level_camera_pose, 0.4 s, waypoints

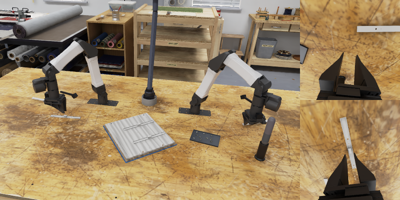R -488 752 1199, 0 100 0, -10 0 -100, 22. L 545 732 1071, 1 100 0, 100 -1 3, 36. Camera 798, 1 49 87, 100 -2 0
R378688550500600500490500400022 L636683518501600500600499503036

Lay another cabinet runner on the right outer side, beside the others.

L663689535500600500597500524035
